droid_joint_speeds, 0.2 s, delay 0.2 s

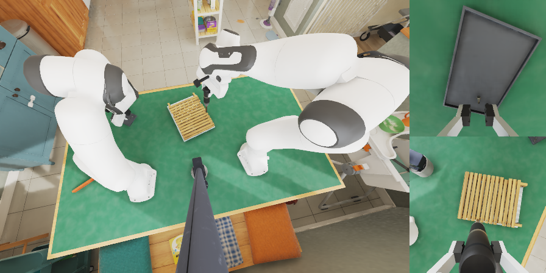R joints 7 -25 20 151 38 59 -111, 378 -124 286, -17 37 -92, 91 42 0, 36. L joints 42 28 -41 145 55 22 23, 482 430 39, 0 0 -100, 95 -30 0, 19. Camera -105 -12 887, 35 -7 -93, -21 -98 0

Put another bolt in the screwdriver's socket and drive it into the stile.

[0.00, 0.00, 0.00, 0.00, 0.00, 0.00, 0.00, 1.00, -0.16, 0.13, 0.20, -0.09, 0.19, -0.05, -0.14, 0.65]
